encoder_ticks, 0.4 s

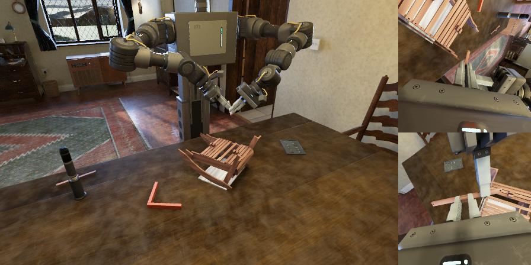R joints 82 37 -105 130 -31 -30 -84, 439 -48 280, 29 64 -71, 91 -42 -1, 17. L joints 88 15 -109 87 -34 28 -33, 489 -50 276, -30 -64 -70, -30 -64 71, 4. Torso joints 857. Base. Camera 1287 -552 657, -81 34 -47, 40 92 -2
2986,2472,852,3524,1694,1702,1095,17,3054,2215,811,3039,1657,2368,1673,4,857,0,0,2048

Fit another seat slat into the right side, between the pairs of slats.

2986,2472,852,3524,1694,1702,1095,0,3054,2216,811,3041,1657,2366,1673,22,857,0,0,2048
